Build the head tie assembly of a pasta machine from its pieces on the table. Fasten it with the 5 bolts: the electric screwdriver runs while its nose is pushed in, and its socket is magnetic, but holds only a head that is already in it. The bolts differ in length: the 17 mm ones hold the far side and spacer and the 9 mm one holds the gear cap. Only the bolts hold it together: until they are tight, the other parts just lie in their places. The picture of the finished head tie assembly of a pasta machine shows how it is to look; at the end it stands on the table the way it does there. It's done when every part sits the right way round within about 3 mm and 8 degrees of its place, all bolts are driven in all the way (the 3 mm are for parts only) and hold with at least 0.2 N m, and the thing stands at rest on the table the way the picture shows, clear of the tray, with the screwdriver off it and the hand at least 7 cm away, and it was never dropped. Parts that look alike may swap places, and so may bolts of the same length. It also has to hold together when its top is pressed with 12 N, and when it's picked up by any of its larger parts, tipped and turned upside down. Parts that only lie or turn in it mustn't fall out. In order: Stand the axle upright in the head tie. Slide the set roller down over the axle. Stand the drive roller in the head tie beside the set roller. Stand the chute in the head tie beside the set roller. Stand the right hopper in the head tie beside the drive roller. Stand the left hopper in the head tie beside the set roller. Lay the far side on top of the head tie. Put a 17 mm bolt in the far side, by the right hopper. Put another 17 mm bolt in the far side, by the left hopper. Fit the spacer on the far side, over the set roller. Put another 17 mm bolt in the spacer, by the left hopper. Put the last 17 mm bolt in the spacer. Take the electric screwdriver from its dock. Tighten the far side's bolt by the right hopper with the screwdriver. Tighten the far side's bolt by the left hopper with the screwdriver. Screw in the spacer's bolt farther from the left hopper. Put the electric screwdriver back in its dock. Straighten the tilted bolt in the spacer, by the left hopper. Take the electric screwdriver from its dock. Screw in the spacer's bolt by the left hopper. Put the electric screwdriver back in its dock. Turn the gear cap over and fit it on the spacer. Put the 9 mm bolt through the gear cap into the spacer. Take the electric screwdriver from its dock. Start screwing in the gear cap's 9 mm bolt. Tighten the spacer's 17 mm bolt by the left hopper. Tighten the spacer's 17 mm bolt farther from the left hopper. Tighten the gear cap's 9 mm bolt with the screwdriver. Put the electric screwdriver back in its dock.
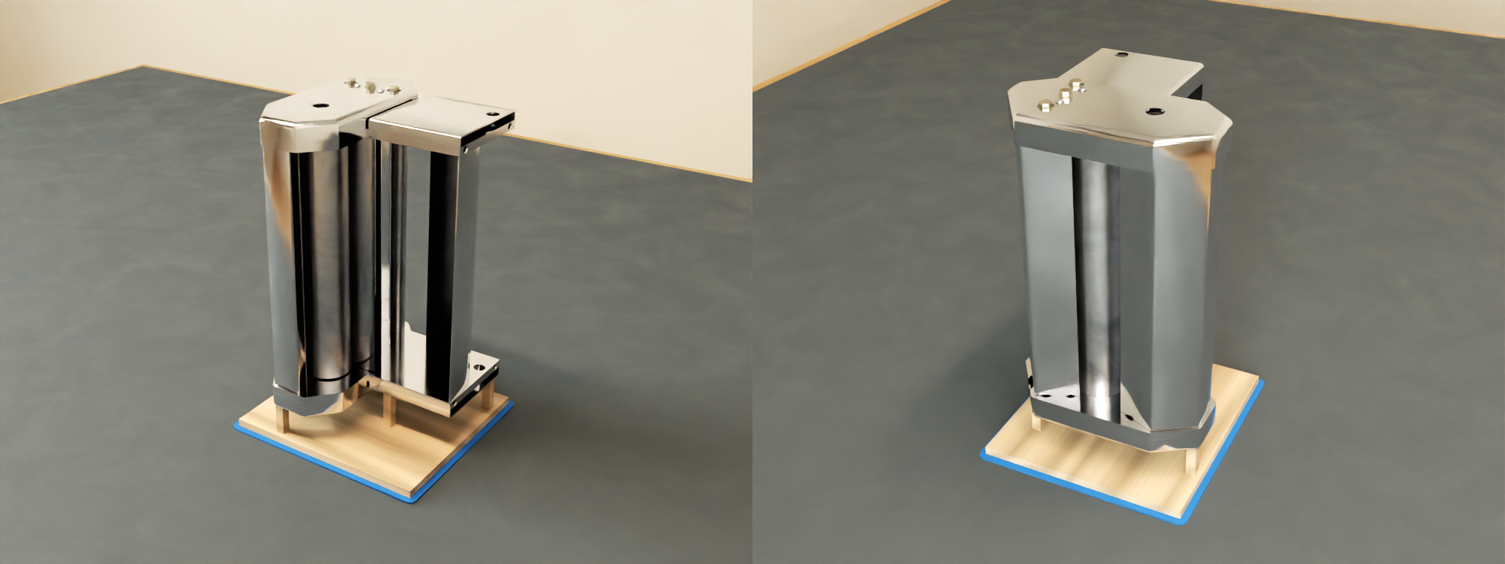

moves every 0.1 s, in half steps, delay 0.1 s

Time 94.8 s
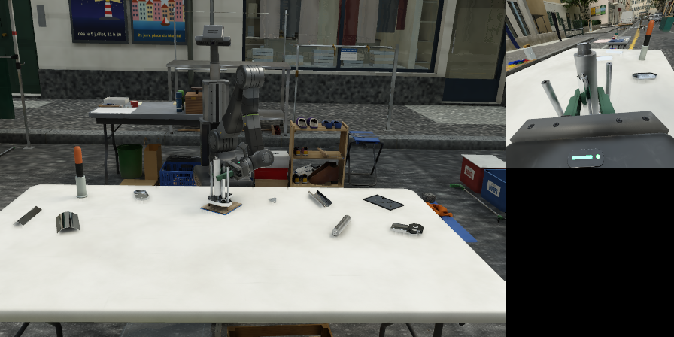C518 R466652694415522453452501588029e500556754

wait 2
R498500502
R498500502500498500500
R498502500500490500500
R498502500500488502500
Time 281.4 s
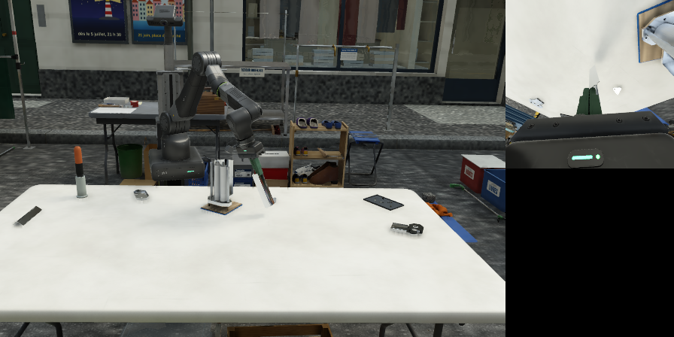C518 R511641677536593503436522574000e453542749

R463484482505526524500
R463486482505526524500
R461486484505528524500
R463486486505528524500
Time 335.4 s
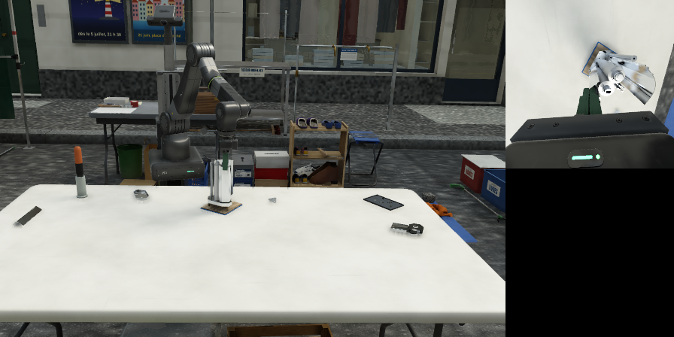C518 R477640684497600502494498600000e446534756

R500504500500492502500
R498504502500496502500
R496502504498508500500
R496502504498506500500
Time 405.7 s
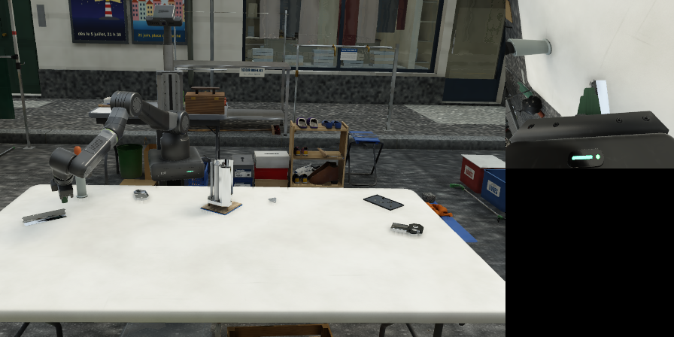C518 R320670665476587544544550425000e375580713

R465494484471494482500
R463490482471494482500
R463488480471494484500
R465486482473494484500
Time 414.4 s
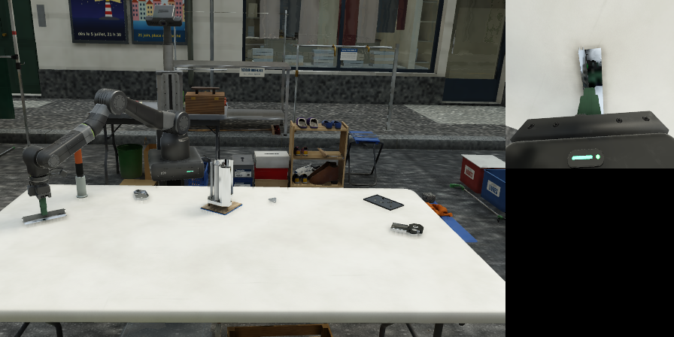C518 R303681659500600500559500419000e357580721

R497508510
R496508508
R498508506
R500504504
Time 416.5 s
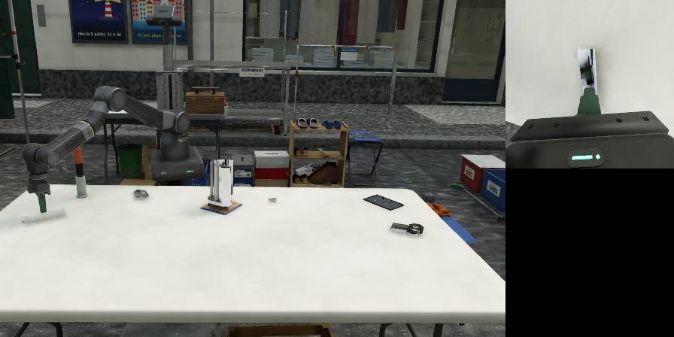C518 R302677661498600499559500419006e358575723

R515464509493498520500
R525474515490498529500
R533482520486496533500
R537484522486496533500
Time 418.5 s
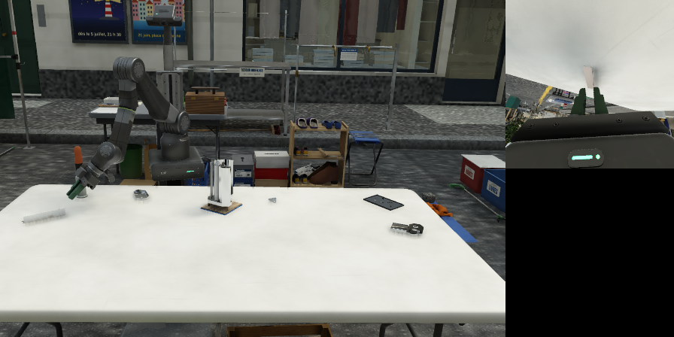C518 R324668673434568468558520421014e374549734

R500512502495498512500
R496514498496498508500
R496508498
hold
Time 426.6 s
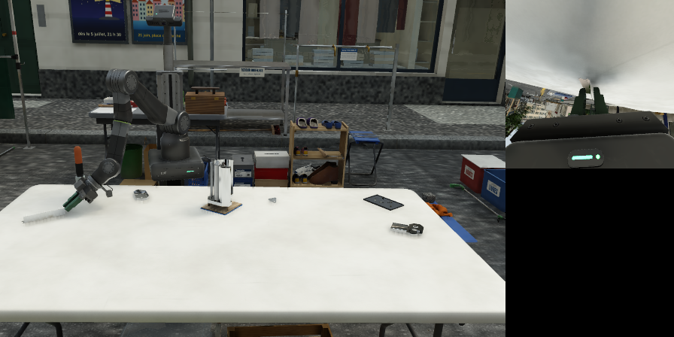C518 R319681670430563467557522421014e368561726

R496506500
hold
R500498502500500500486
hold
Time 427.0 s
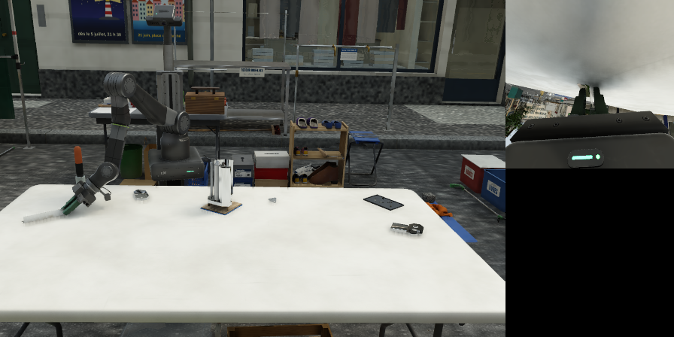C518 R317683669430563467557522421014e367564725

hold
R502498502
hold
hold
hold
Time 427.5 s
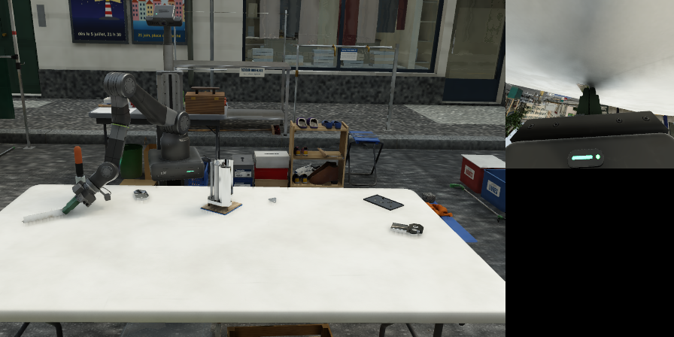C518 R317683669430563467557522421000e367564725

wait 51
R502496502
R502480502
R502460502
R502440502
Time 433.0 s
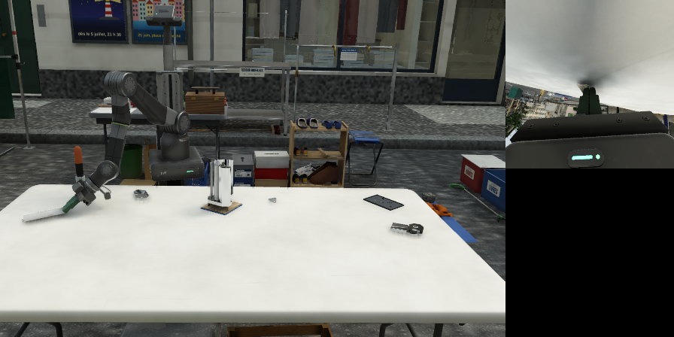C518 R317681669430563467557522421000e367562726

R502428502
R500414502
R500402502
R502396500
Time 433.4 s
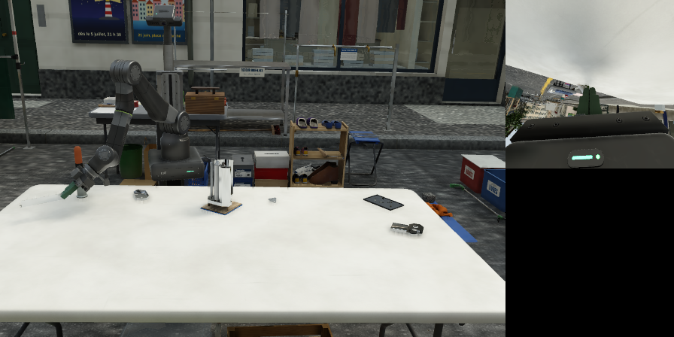C518 R317664669430563467557522421000e372552732

R502394500
R502400502500500502500
R502408502
R502422502
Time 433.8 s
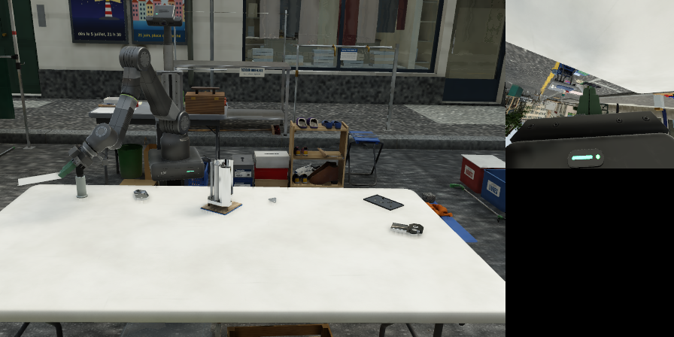C518 R318643669430563467557522421000e379538743

R500436502
R500460502
hold
hold
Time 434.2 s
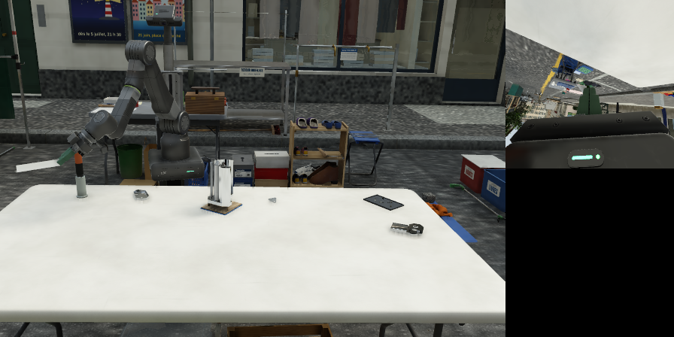C518 R318632669430563467557523421000e384533749

hold
hold
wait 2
B501503500
B502509500
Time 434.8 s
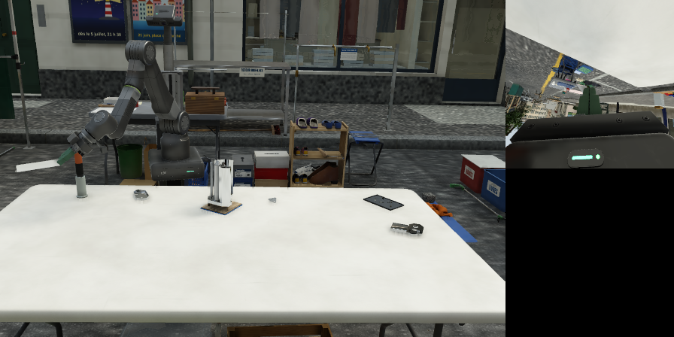C518 R318632669430563467557523421000e384532749

B504517500
B506524500
B507531500
B509537500
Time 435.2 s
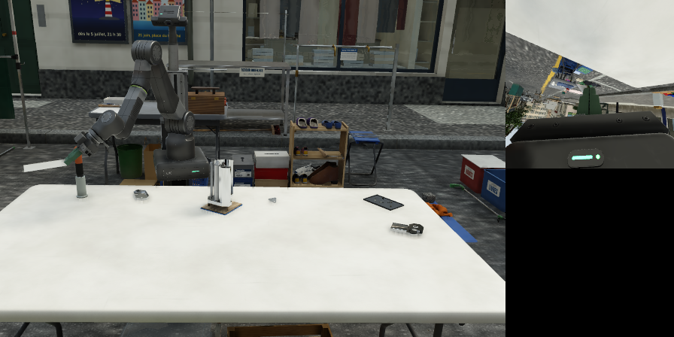C518 R326632669430563467557523421000e391532749

B510543500
B511549500
B513554500
B514558500
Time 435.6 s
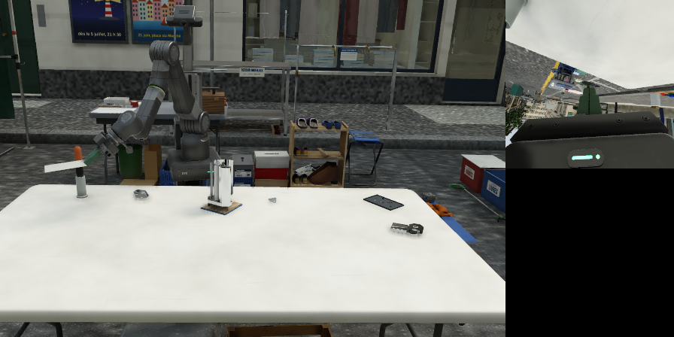C518 R346632670430563467557523421000e409532750

B515562500
B515565499
B516567499
B516569500
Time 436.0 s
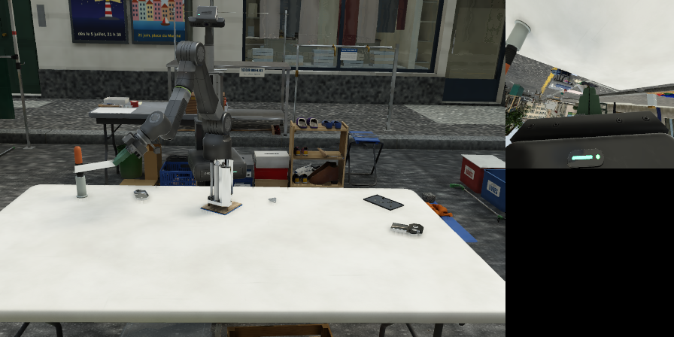C518 R374632671430563467557523421000e437532751

B516570500
B516570500
B517569500
B516568500
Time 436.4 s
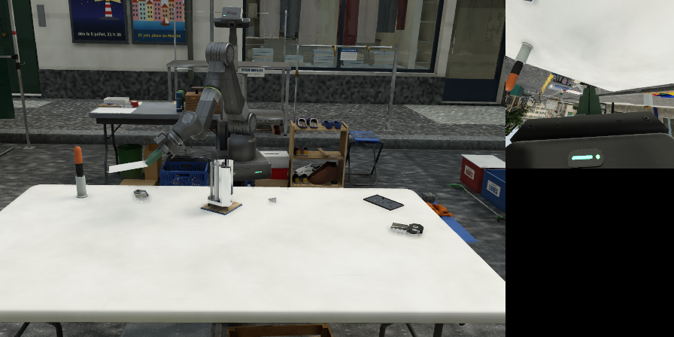C518 R405632672430563467557523421000e468532752

B516566500
R500496504 B515563500
B514559500
B513555500
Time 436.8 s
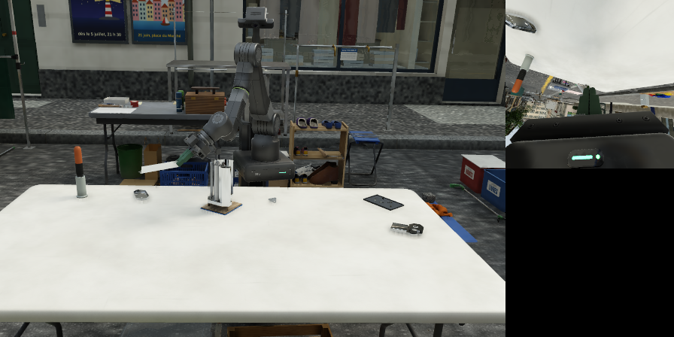C518 R438632673430563467557523421000e504532753

B512550499
B511544499
R500498502 B509539500
B507533500
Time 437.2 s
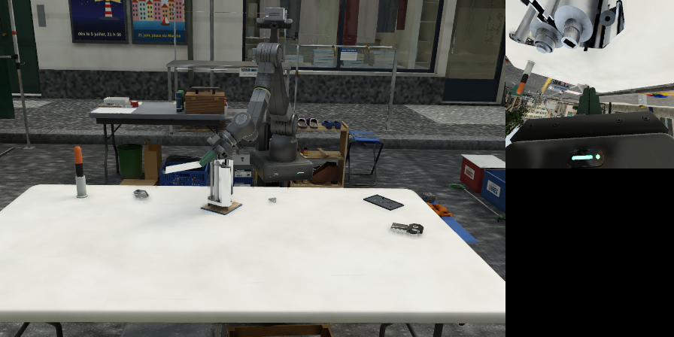C518 R458632673430563467557523421000e524532754

B506526500
B505518500
B503511500
B501505500
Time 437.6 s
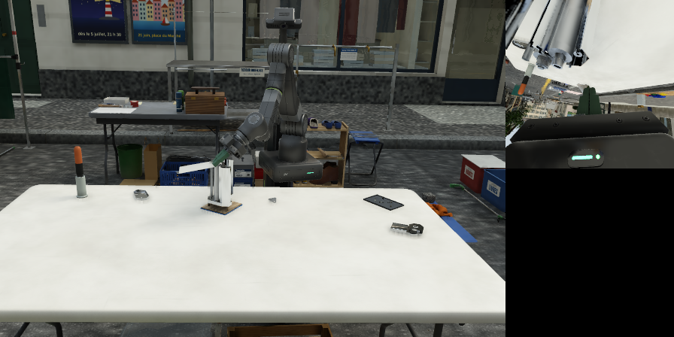C518 R466632674429563467557523421000e532532754

hold
hold
hold
hold
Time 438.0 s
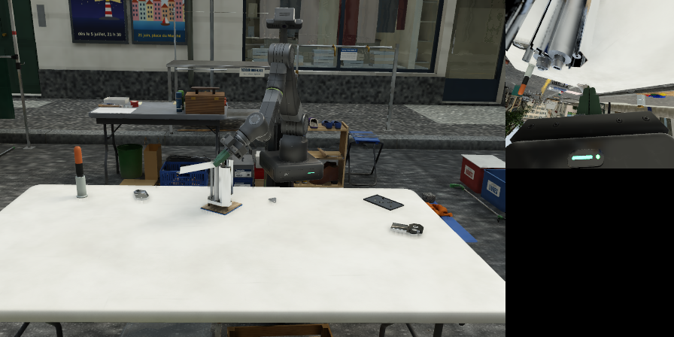C518 R467632674430563467557523421000e533532754

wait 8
R500496504498502498500
R498492506498506494500
R494486506495512490500
R493482508493516488500
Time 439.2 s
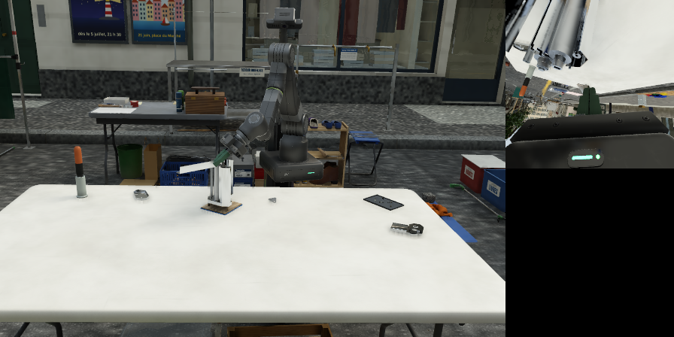C518 R466631674430564468556521420000e534532754

R491482511493520484500
R489482513491522483500
R489484513491524479500
R487486513491526477500
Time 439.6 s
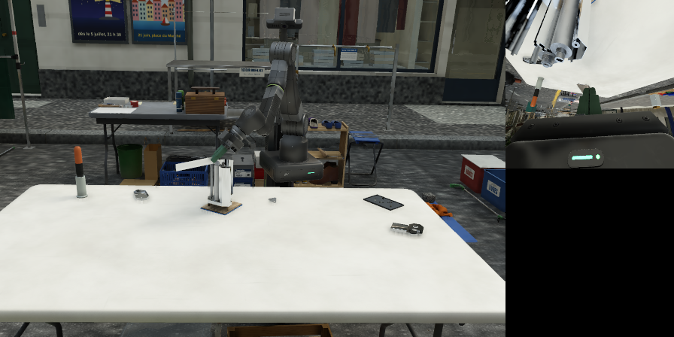C518 R464628676434571474546510412000e535531755

R487490513489528479500
R487492513489528479500
R487494513491528479500
R487496513491528477500
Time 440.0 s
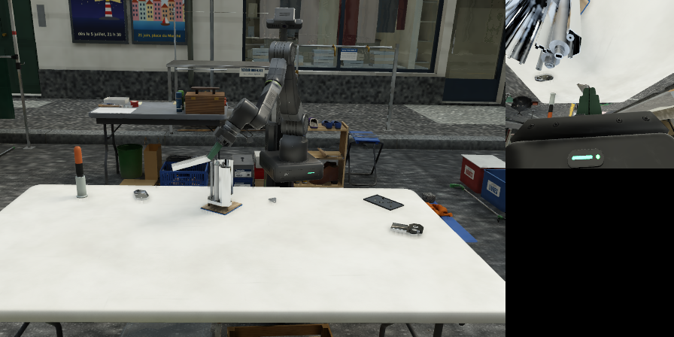C518 R461626678443580481527496404000e534531756

R487500511491526477500
R489500511489526479500
R489502511489528479500
R487502511491528479500
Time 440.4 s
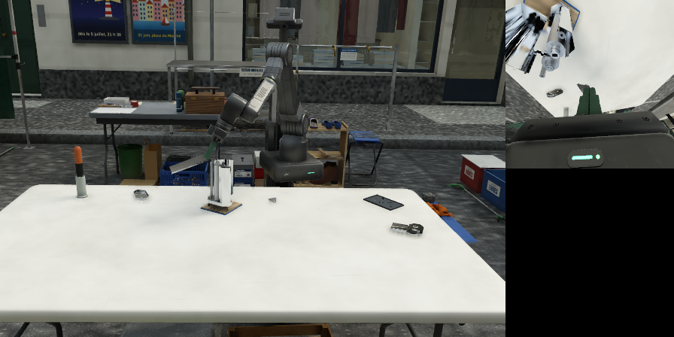C518 R458627680454587485506486401000e531532756

R487504511491526477500
R489504511489526477500
R489504511489526479500
R489504511491528479500
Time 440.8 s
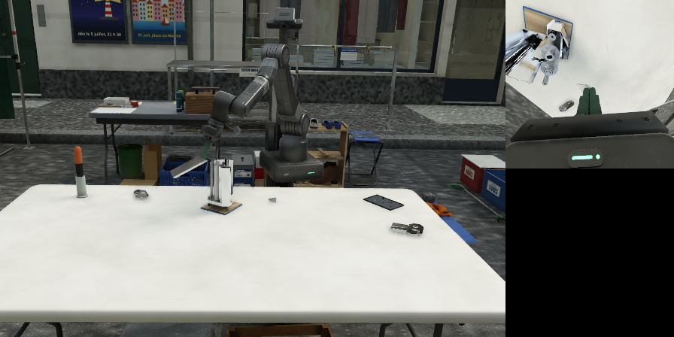C518 R455628682467593486482479404000e527533756

R489506511491528477500
R489506511491526477500
R489504509489526479500
R489504509489526479500
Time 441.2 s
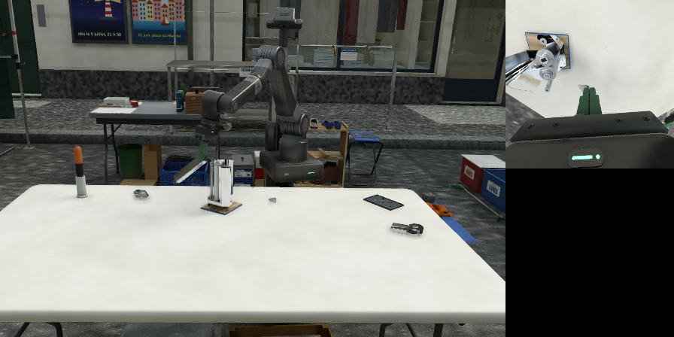C518 R452630683482597484457477413000e520536756

R491506509491526477500
R491506509491528477500
R490504507489528477500
R491504509489526479500
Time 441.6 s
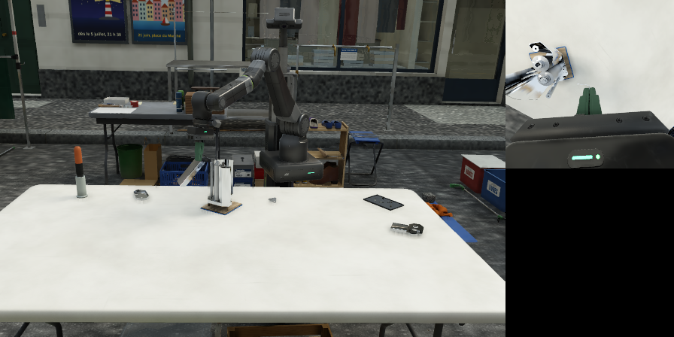C518 R450631684494598480439480424000e516537756

R491504509489526479500
R493506508491526477500
R490504507491528477500
R490502505489528477500
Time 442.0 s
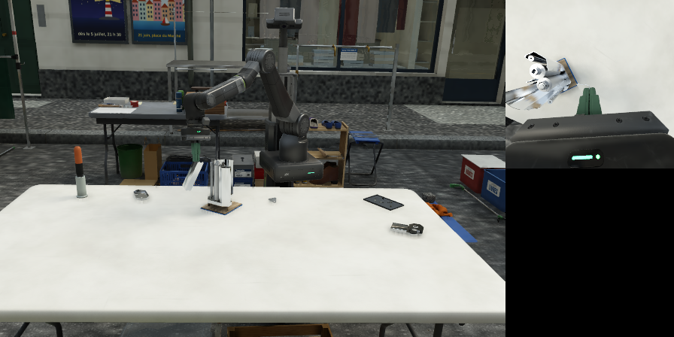C518 R448633686506596472422487439000e511539758

R492502506489526477500
R494504506489526479500
R494504506491526479500
R494502506491526477500
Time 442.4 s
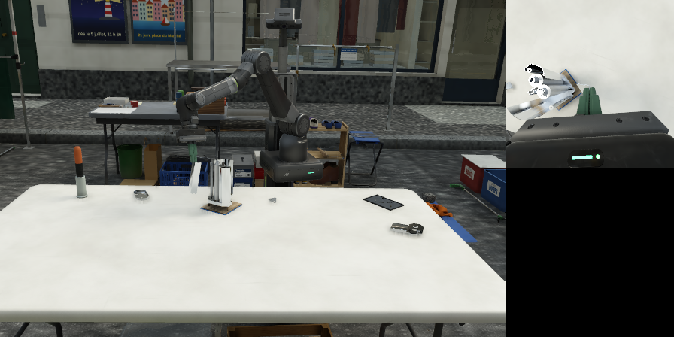C518 R446634687515591462410497458000e506541760

R494500506489528477500
R496500506489528477500
R498500506489526479500
R500500506491524479500
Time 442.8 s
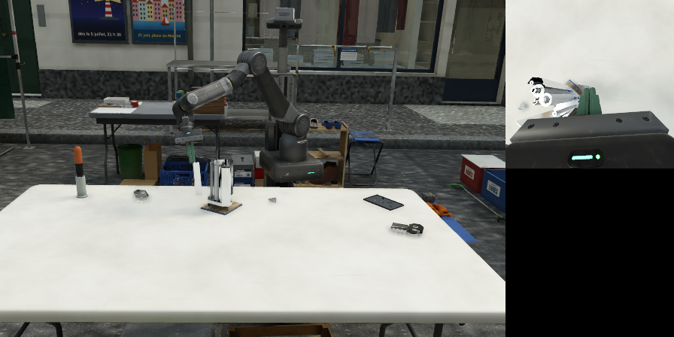C518 R444634687522585451403511477000e502542762

R509500509491522481500
R523506515493516486500
R533510518498508494500
R535514520500502498500
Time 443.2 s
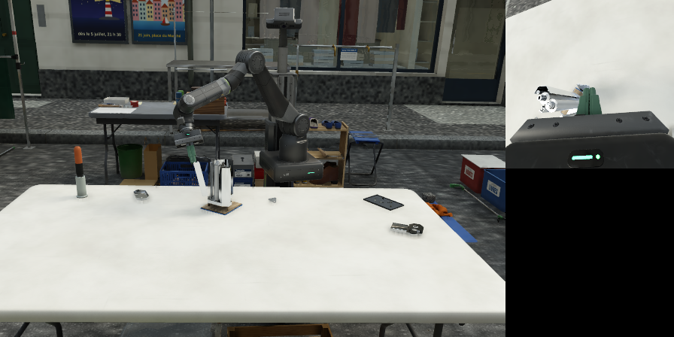C518 R446635689524578442403524491000e501540766

R529512516
hold
R504500504500500500500
hold
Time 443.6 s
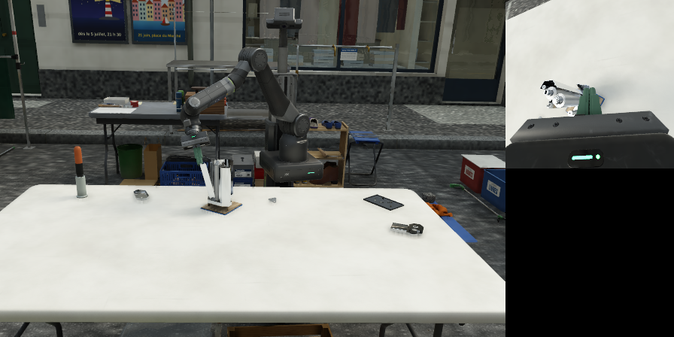C518 R451638692524578442403525492000e503538767

hold
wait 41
R500500502
R496502504
R496504506
